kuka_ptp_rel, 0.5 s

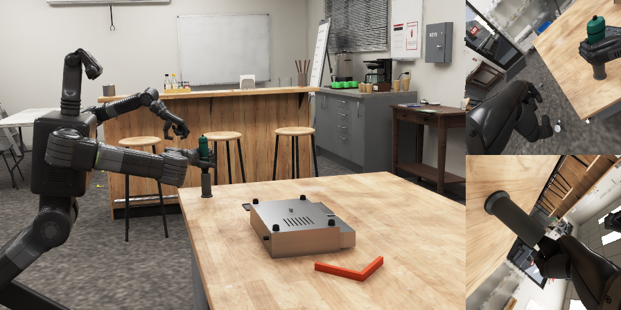R joints 83 -4 -92 86 -5 -54 -10, 579 221 901, 100 0 -8, -1 98 -18, 0, tips 35 63 102, 20 36 75, 6 36 76, -9 33 74, -21 33 73. L joints 81 95 -53 119 84 -72 27, 423 427 965, 0 0 -100, -100 0 0, 17, tips 17 -24 107, 17 -69 108, 7 -44 74, -10 -40 66, -21 -39 60. Torso joints 188. Base. Camera 306 -1760 1303, 16 97 -19, 98 -17 -4

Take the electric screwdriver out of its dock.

R: PTP_REL {A1 5.75, A2 0.19, A3 3.83, A4 2.09, A5 8.24, A6 -1.86, A7 -4.60}
R: SET_thumb({thumb_x -0.9, thumb_y 3.7, thumb_z -0.2})
R: SET_index({index_x -1.0, index_y -0.3, index_z -2.4})
R: SET_middle({middle_x -0.8, middle_y -0.3, middle_z -1.2})
R: SET_ring({ring_x 0.1, ring_y 0.2, ring_z -2.5})
R: SET_little({little_x -0.6, little_y -0.4, little_z -3.6})
L: PTP_REL {A1 -0.02, A2 -0.06, A3 0.00, A4 -0.04, A5 -0.04, A6 -0.02, A7 0.01}
